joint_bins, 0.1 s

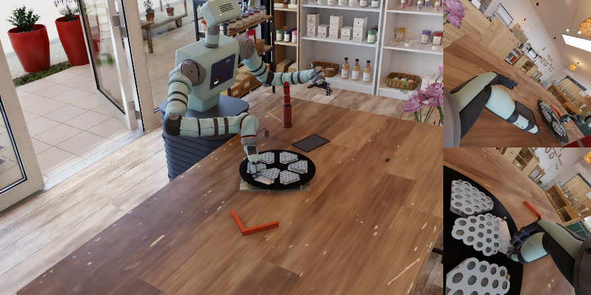R joints 47 67 -44 108 70 -111 132, 533 -365 47, 1 0 -100, 65 -76 1, 12, tips 13 27 104, 20 52 105, 5 51 105. L joints 8 40 16 101 134 -69 43, 476 295 155, 0 -100 -3, -100 0 10, 81, tips 13 10 103, 18 -88 105, 4 -90 106. Torso joints 185. Base. Camera 1387 -1623 1007, -55 68 -48, 80 60 -7

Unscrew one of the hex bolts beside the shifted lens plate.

128 128 128 128 128 128 128 10 128 130 128 128 126 128 128 126 128 128 128 128 128 128 128 128 255 128 128 128 128 128 128 128 128 128 128 128 128 128
